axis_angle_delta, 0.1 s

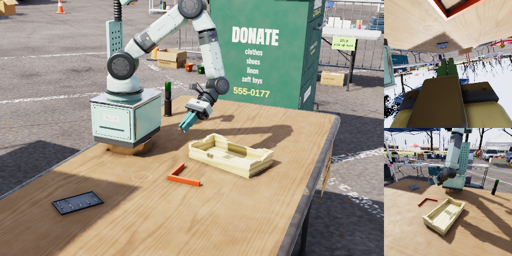R 325 -135 189, -30 -77 -57, 93 -37 0, 6. Camera 987 -1631 770, -37 87 -34, 92 39 2

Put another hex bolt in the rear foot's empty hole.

position: 0.6 4.8 -0.5; rotation: -0.43 0.13 0.89 13.8; gripper: 0.0
